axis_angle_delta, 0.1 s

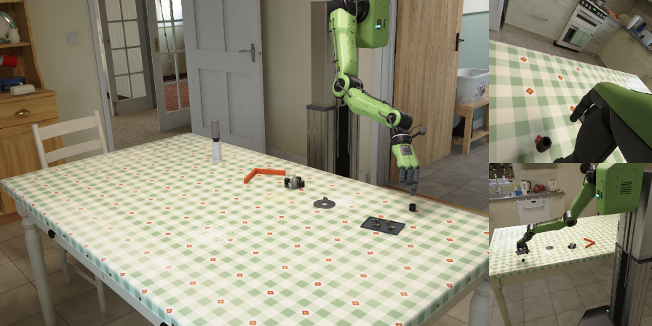R 562 -437 81, 0 0 -100, 74 -67 0, 39, tips 15 9 124, 15 84 126, 6 44 74, -10 40 65. Base. Camera 1368 -1780 686, -73 60 -32, 65 76 -5

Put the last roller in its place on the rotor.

position: 0.0 0.0 -0.1; gripper: 3.7; thumb: 0.0 0.3 0.0; index: 0.0 -0.2 0.0; middle: 0.0 0.0 0.0; ring: 0.0 0.1 0.0
